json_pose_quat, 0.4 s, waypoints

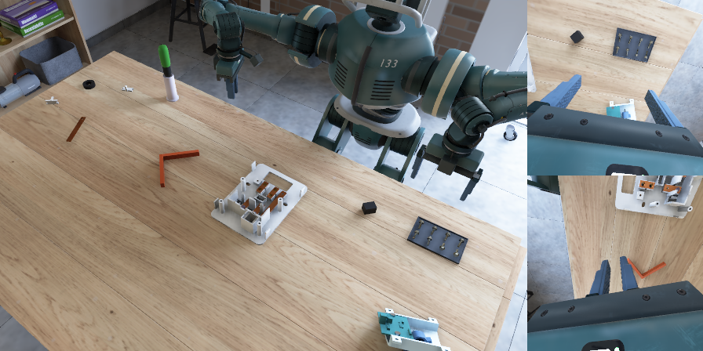R 330 -310 266, 0 1 -100, 94 34 0, 18. L 329 311 266, 0 0 -100, 0 100 0, 110. Base. Camera 1104 341 1027, -55 -38 -75, -57 82 0
{"right": {"position": [0.330, -0.310, 0.266], "rotation": [0.004, -0.573, -0.819, -0.002], "gripper": 0.018}, "left": {"position": [0.329, 0.311, 0.266], "rotation": [0.000, -0.001, 1.000, 0.000], "gripper": 0.110}, "base": [0.000, 0.000, 0.000]}

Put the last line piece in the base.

{"base": [0.000, -0.007, 0.000]}
